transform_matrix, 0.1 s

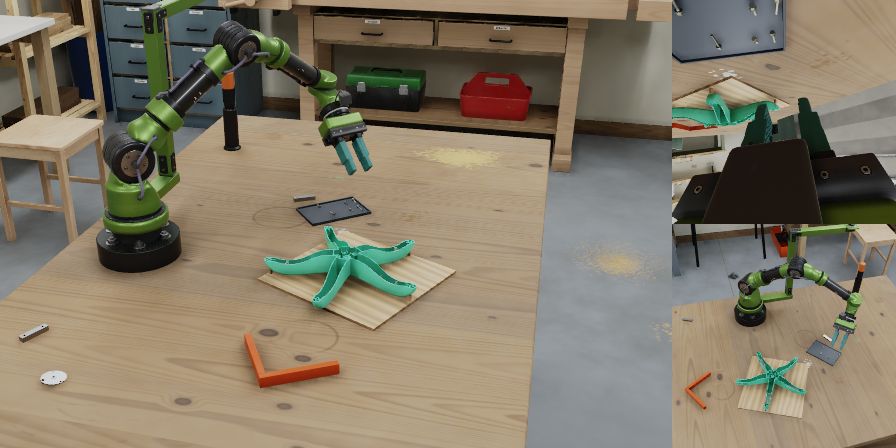R 392 322 108, 52 -48 -71, 68 73 0, 32. Camera 789 -1380 809, -23 87 -44, 97 25 -1
matrix: -0.519 0.679 0.519 0.392 0.479 0.734 -0.482 0.322 -0.708 -0.002 -0.706 0.108; gripper: 0.032

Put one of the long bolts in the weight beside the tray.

matrix: -0.520 0.678 0.520 0.392 0.478 0.735 -0.480 0.322 -0.708 -0.001 -0.707 0.074
